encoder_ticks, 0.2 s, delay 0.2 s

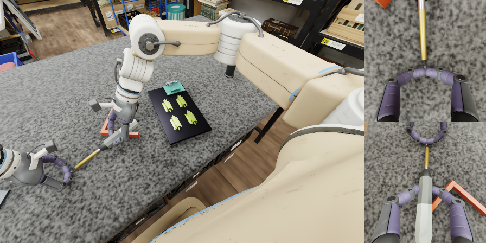R joints 91 22 -83 92 -65 8 161, 426 -29 52, 0 54 -84, 100 0 0, 20, tips 0 -18 146, 0 18 145. L joints 95 28 -94 95 -69 6 158, 426 126 -1, 2 -32 -95, -100 0 -2, 0, tips 0 7 130, 0 -6 130. Torso joints 356. Base. Head -37 52. Camera 99 -45 458, 49 -37 -79, -60 -80 0
3080,2303,1105,3092,1304,2142,3877,20,0,-18,146,0,18,145,3123,2366,974,3126,1268,2116,3841,0,0,7,130,0,-6,130,356,0,0,2048,1627,2639

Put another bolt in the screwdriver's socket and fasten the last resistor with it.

3067,2302,1108,3087,1304,2135,3868,5,0,14,128,0,-27,112,3074,2363,1031,3110,1228,2084,3816,0,0,-1,125,0,7,122,362,0,0,2048,1627,2639
